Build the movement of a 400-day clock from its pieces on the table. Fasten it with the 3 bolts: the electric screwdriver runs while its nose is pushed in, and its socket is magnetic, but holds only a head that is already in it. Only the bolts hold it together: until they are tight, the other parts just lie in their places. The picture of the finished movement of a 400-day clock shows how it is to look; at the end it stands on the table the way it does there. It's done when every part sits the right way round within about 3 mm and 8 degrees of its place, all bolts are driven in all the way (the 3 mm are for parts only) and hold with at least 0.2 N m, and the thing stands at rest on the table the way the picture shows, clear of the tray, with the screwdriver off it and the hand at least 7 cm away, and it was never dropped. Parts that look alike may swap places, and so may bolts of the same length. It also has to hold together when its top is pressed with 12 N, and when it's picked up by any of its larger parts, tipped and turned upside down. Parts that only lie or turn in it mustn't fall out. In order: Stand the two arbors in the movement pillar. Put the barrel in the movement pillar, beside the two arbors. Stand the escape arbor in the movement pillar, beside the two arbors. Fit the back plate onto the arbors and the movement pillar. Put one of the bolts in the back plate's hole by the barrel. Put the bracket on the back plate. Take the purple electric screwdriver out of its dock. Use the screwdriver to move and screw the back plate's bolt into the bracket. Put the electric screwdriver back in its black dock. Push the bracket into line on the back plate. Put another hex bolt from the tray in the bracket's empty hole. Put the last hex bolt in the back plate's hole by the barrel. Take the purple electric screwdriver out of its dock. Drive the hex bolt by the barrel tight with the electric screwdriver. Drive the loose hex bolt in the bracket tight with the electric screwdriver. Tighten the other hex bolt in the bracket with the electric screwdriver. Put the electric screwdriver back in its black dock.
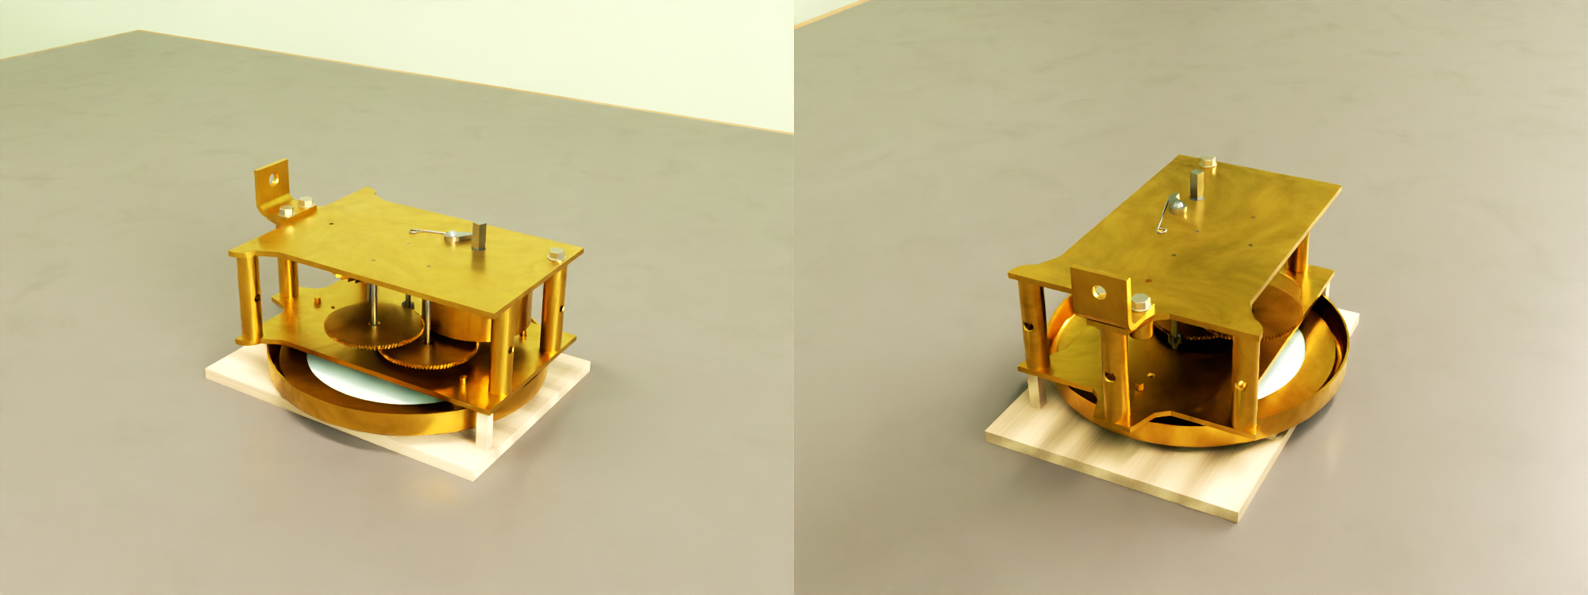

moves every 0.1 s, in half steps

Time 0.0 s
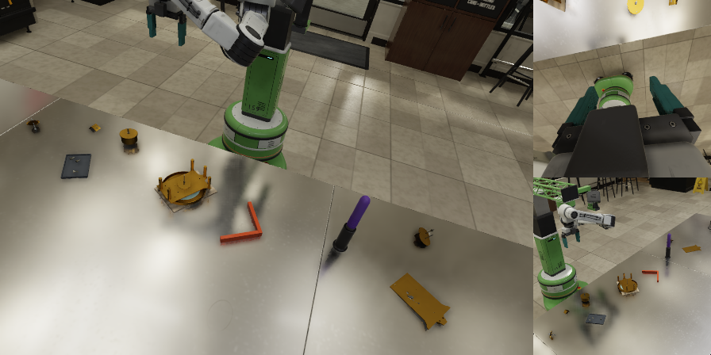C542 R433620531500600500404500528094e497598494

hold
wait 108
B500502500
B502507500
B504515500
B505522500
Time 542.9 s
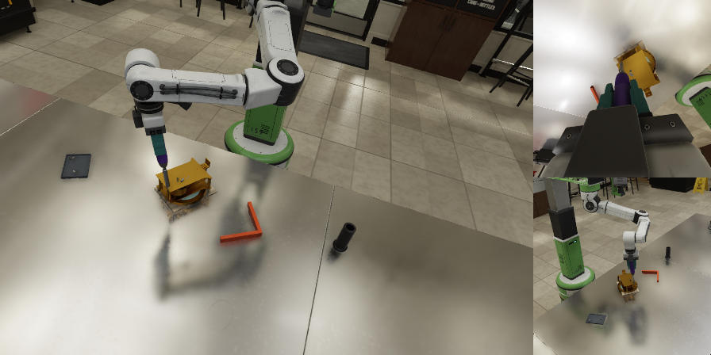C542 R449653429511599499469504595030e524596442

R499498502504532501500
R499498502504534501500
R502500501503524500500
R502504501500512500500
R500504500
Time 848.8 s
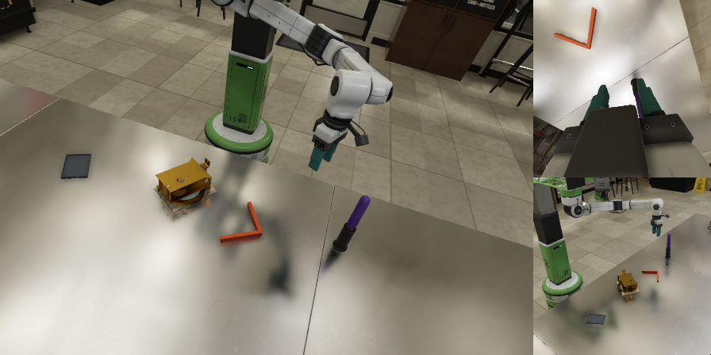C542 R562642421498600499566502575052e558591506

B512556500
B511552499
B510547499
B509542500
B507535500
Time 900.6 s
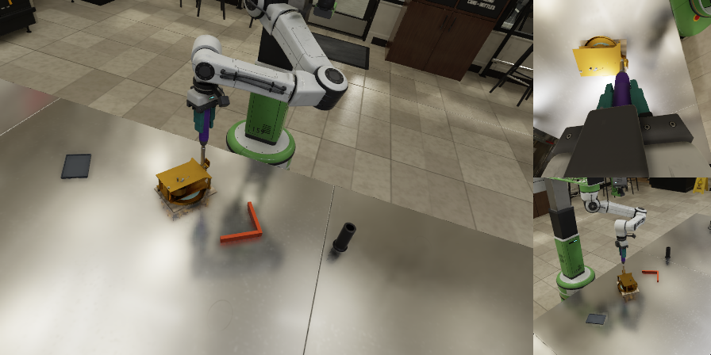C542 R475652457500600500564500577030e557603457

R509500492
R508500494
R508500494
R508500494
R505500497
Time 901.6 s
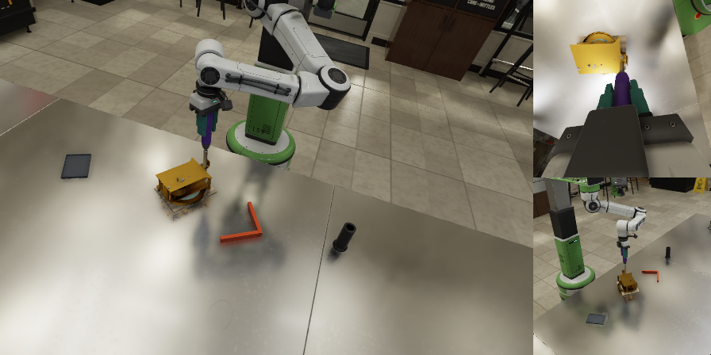C542 R477653456500600500564500577030e559603459

R500500500
R499502502
R499502502
R500498500
hold
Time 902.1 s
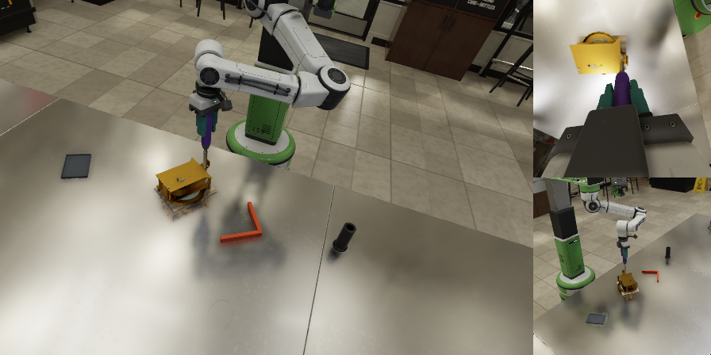C542 R477653455500600500564500577030e559603459

hold
hold
hold
hold
hold
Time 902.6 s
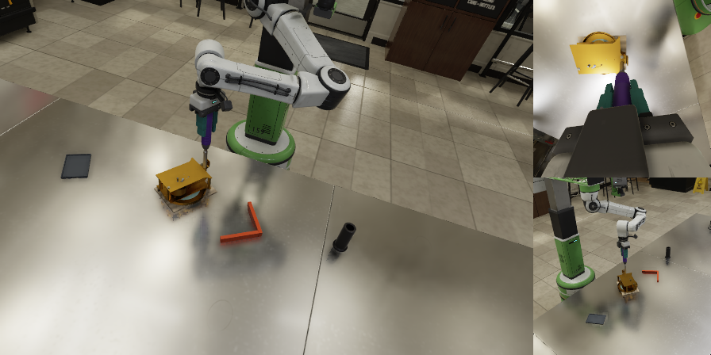C542 R477653455500600500564500577030e559603459

hold
hold
hold
R500500500
R501504498
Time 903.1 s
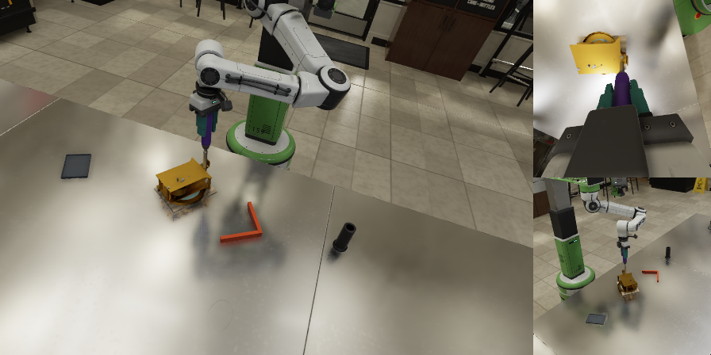C542 R477653455500600500564500577030e559603459

R501506498
R500508500
R502506501
hold
R502504501
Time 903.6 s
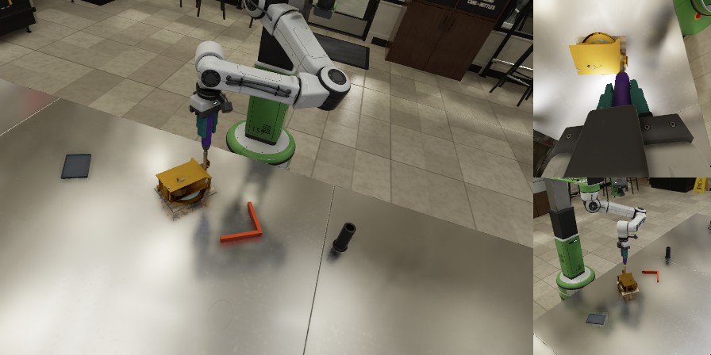C542 R478654456500600500564500577030e559604459

R500504500
R500506500
R500506500
R498506499
hold
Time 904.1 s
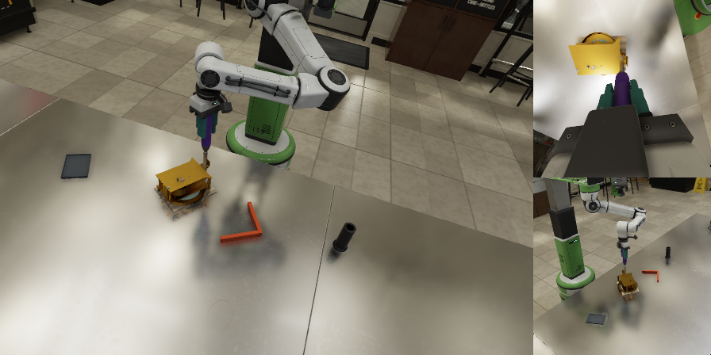C542 R477655456501600500564500577030e559604459

R500506497
R501506498
hold
R500506500
hold
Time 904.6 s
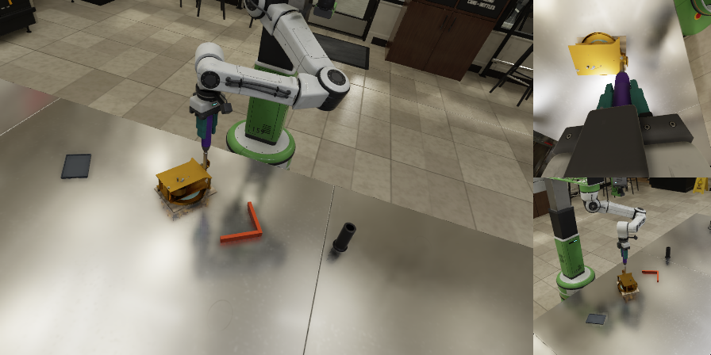C542 R477655456500600500564500577030e559605459

R500506500
hold
R501506498
hold
hold
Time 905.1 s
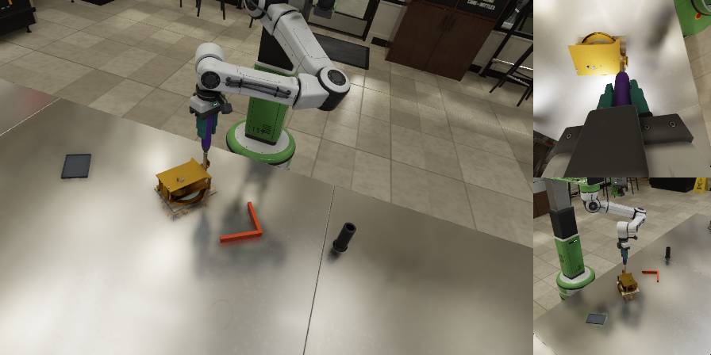C542 R477655456500600500564500577030e559605459

hold
Re492552519
hold
hold
hold
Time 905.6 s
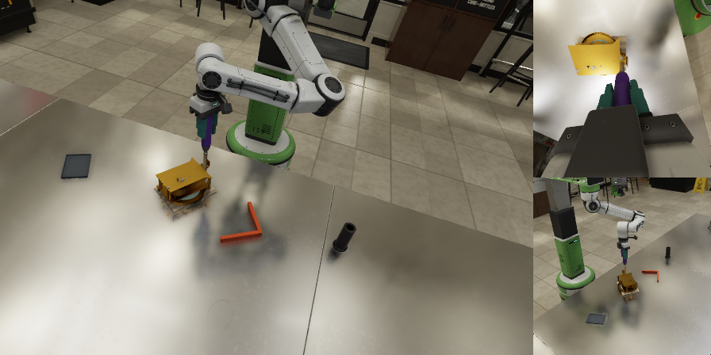C542 R477655456500600500564500577030e558611462

hold
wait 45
R500500500
R501490498e502482491
R501482498e503468487
R501476498e503462487
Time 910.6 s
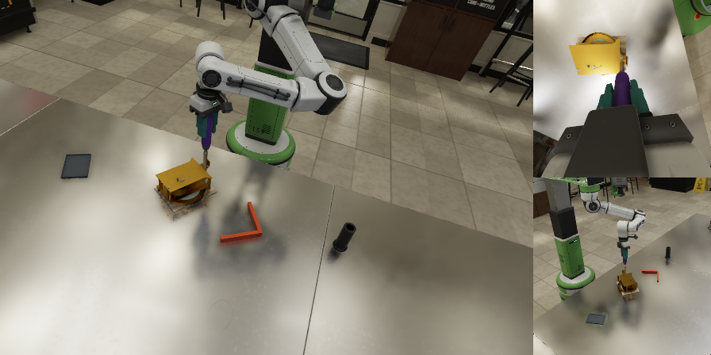C542 R478654455500600501564500577030e559608460

R502468501e503454484
R502466501e503446481
R513466498e513448490
R534470487
R560480475
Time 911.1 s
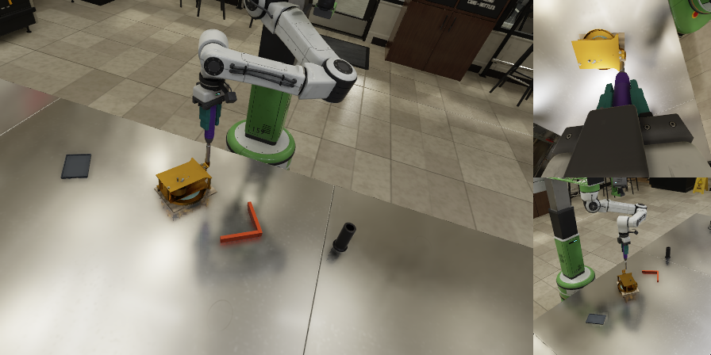C542 R481646454500600500564500577030e562596459

R581490466
R593494461e575482563
R599494458
R600492456
R599492458
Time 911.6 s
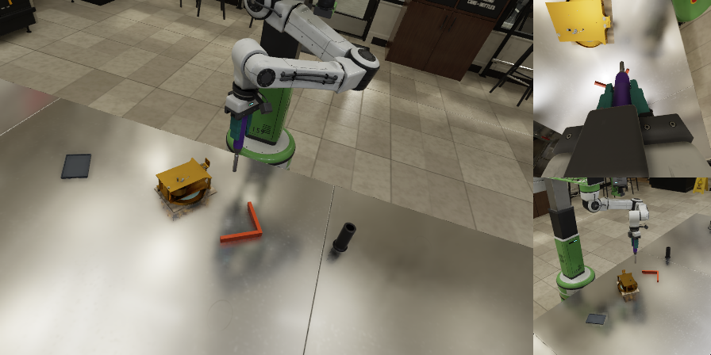C542 R505644444500600500564500577030e581593475

R599492458e547482559
R597494456
R597496456
R597496456
R599496458498500499500e525484539
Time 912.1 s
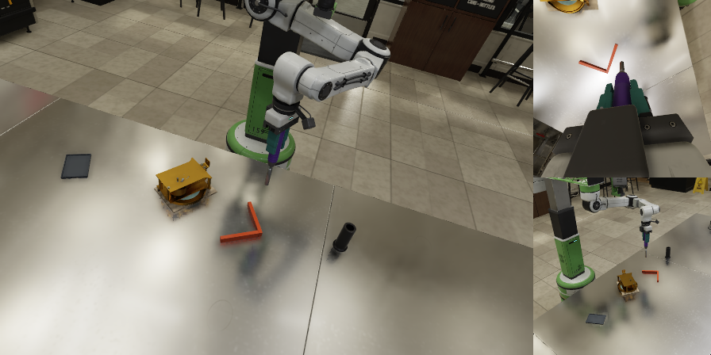C542 R531643432500600500564500577030e591590489

R601496458
R601496458
R601494458e512488520
R601492458
R600492459
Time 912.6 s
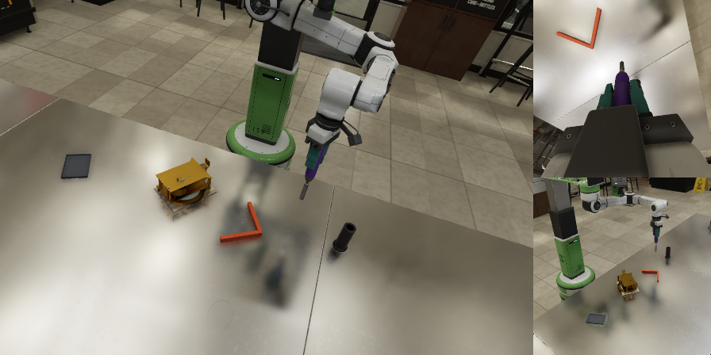C542 R558642421500600499564500577030e594586495

R596494458e500488500
R596494458
R593494458
R592498460
R584500463e488510480
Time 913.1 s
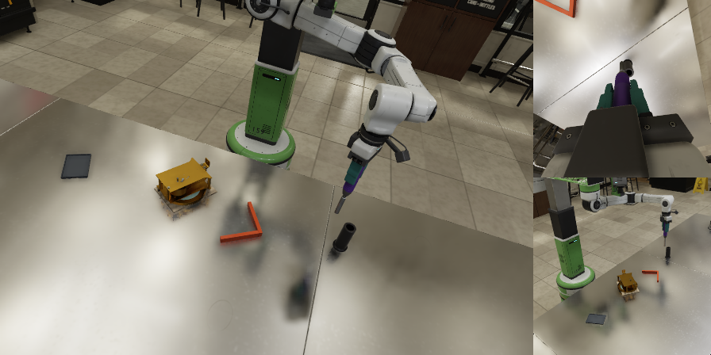C542 R583641410500600499564500577030e593584492

R569506472
R545514481
R521516491498500499500
R503516497
R500508500
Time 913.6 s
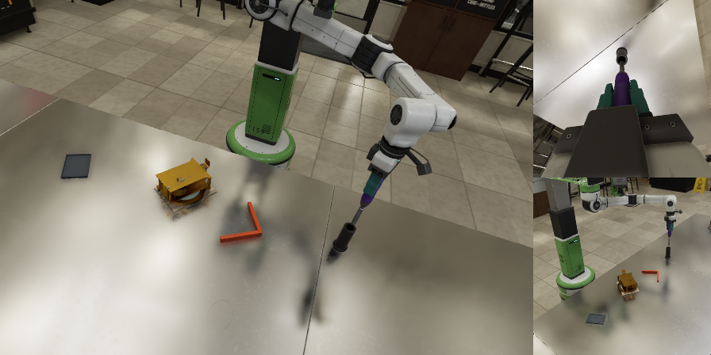C542 R594645405501600498564501577030e591587489

hold
hold
R497498500
hold
hold
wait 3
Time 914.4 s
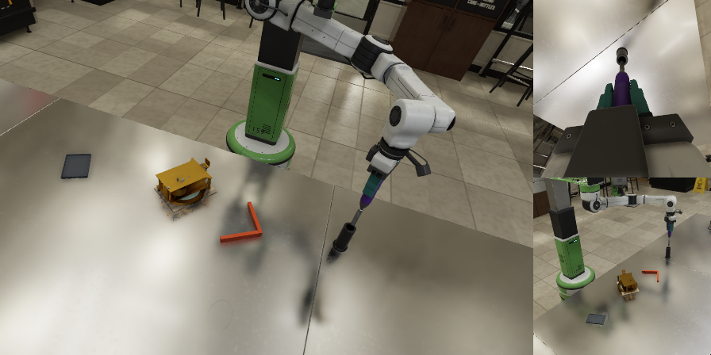C542 R594646405501600499564501577030e591587489

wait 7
R499506502
R497516503
R497532503
R499546502
R499558502
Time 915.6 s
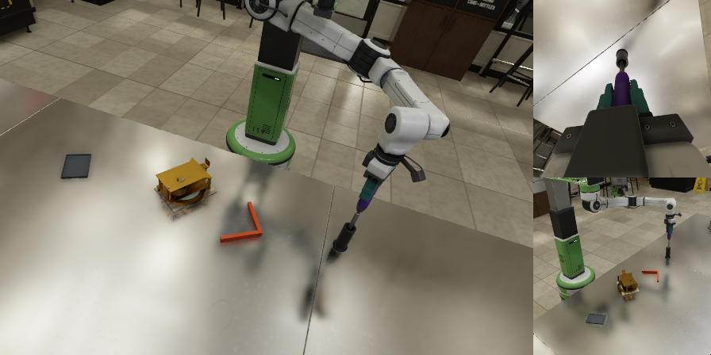C542 R593652405501600499564501577030e590591489

R500562503
R502560501e493526499
R502560501
R502552501
R500540500
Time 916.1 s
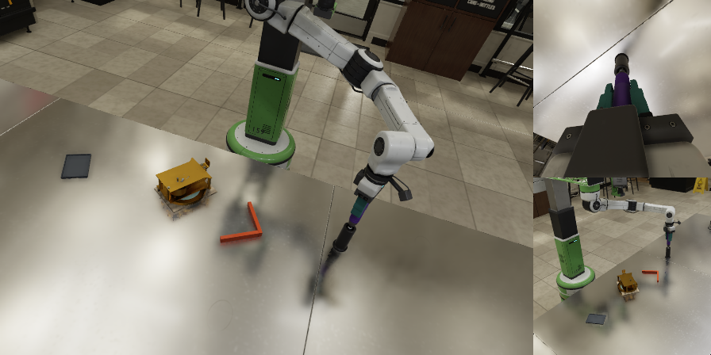C542 R594669406500600499564501577030e588599489

R500522500
hold
hold
hold
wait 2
R500498500
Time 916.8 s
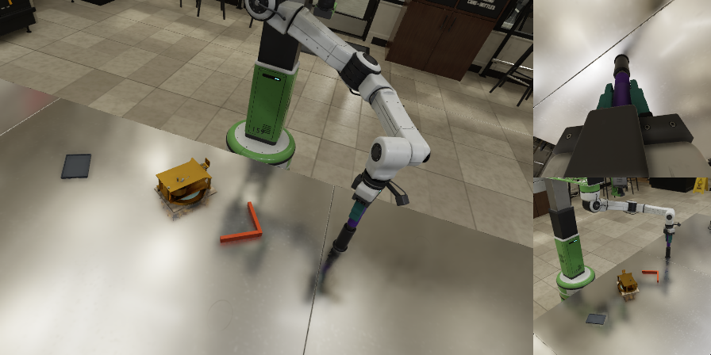C542 R594672406501600499564501577030e587601488

R498502499
R498504499
R499506502
R499504502
R499504502
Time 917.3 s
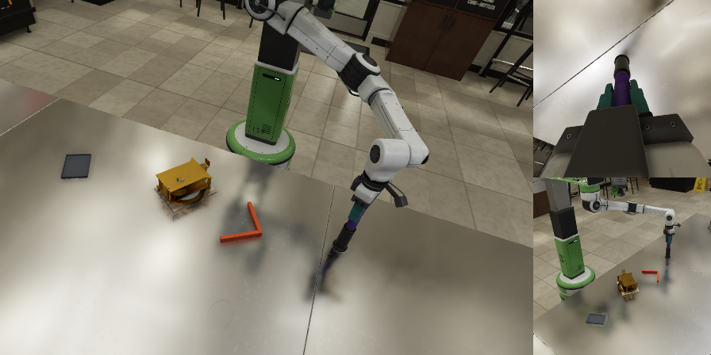C542 R593673406501600498564501577030e587602488

R497504500
R500498500
hold
hold
R499498502
hold
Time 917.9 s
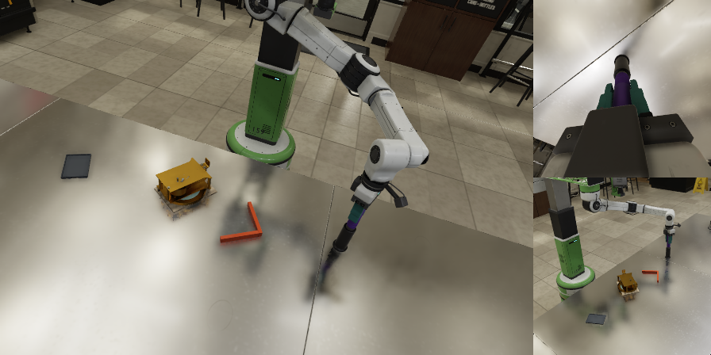C542 R593674406501600498564501577030e587602488

hold
hold
R499500502502500501516
hold
hold
hold
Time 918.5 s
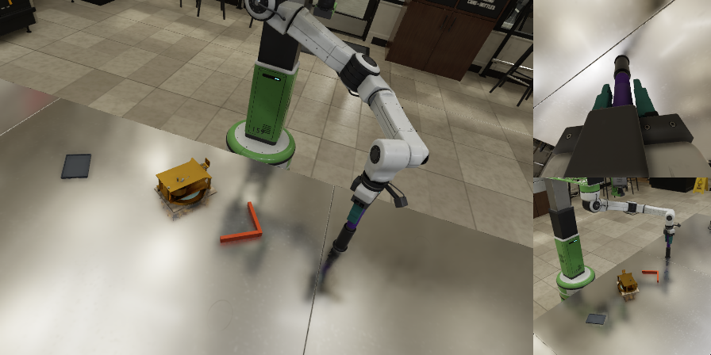C542 R593674406500600499564501577045e587602488

hold
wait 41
R500498500
R500488500
R500476500
R500462500
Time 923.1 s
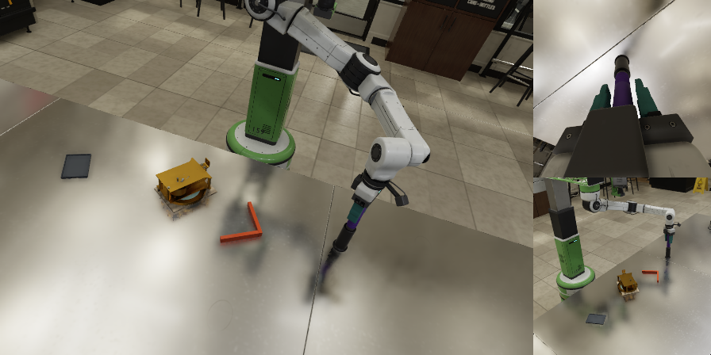C542 R593671406500600499564501577046e587601488

R500450500
R499438502
R502434501
R500438500
R500448500
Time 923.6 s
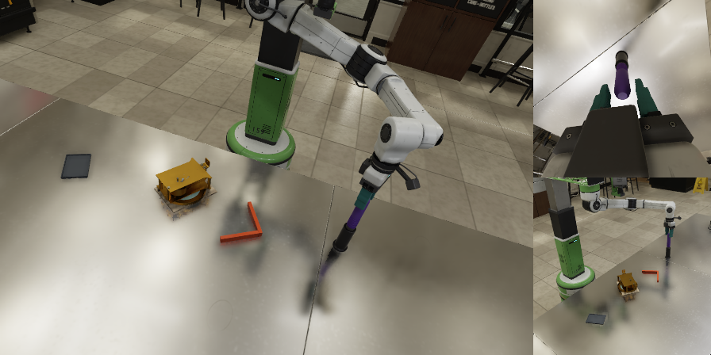C542 R593656406500600499563501577046e590594489

R498460499e507474501
R499472502
R500486500
R500494500
hold
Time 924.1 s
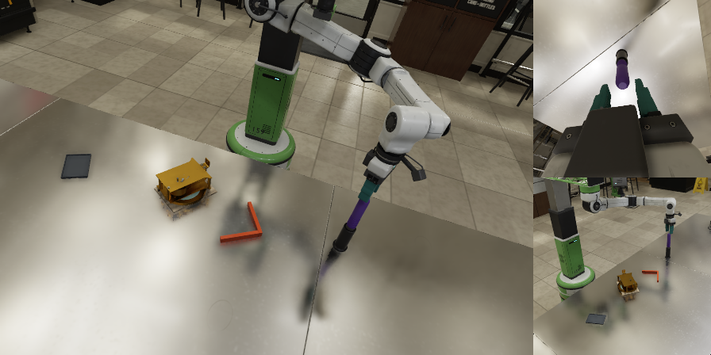C542 R593650406500600499564501577046e591590489

hold
hold
hold
hold
hold
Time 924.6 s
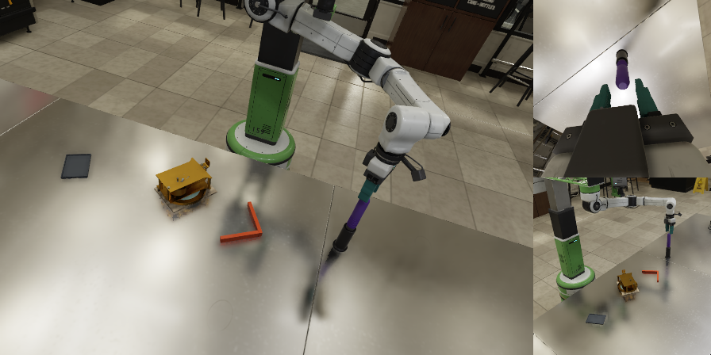C542 R593650406500600499564501577046e591590489

hold
hold
hold
hold
hold
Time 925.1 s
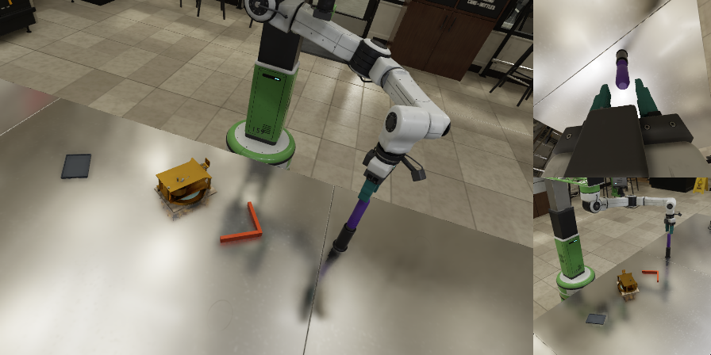C542 R593650406500600499564501577046e591590489

done
